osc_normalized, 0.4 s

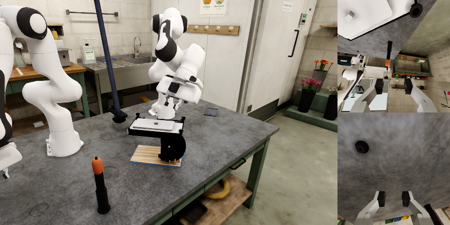R 234 -646 76, 14 19 -97, -8 98 18, 29. L 545 -21 334, 9 -63 -77, 97 22 -7, 37. Camera 1133 -550 649, -69 60 -41, 65 76 2

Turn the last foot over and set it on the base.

[-0.305, -0.258, 0.078, -0.232, 0.177, -0.081, 0.28, -0.059, -0.096, 0.057, -0.358, -0.214, -0.409, 0.09]
